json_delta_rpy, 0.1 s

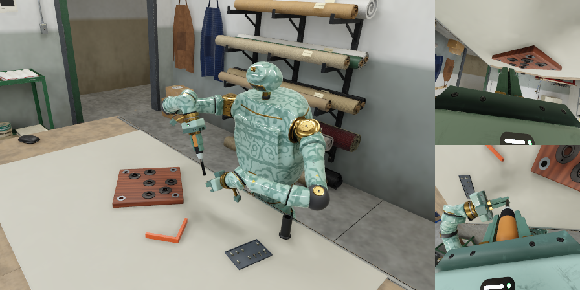R 459 -58 263, 1 40 -91, 0 -91 -40, 31. L 452 14 116, 0 -85 -53, 100 0 0, 3. Base. Camera 1249 939 863, -61 -68 -42, -75 66 4

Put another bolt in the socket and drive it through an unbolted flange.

{"right": {"position": {"x": 0.1, "y": 0.8, "z": -1.9}, "rotation": {"roll": 0.1, "pitch": 0.1, "yaw": 0.0}, "grip": 0.00}, "left": {"grip": 0.00}}
